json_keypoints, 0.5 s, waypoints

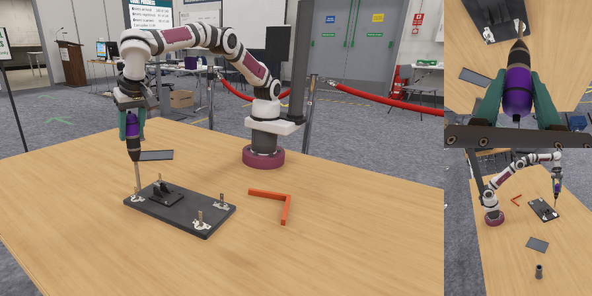R 509 -119 989, -10 -40 -91, 97 -24 0, 36. Camera 907 504 1232, -73 -57 -38, -62 79 0
{"arm": {"points": [520.7, -71.2, 1098.6, 481.7, -112.5, 989.3, 535.8, -126.1, 989.3]}}

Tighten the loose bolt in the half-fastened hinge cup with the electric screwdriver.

{"arm": {"points": [506.7, -85.3, 1080.7, 472.3, -127.6, 971.4, 516.9, -138.9, 971.4]}}
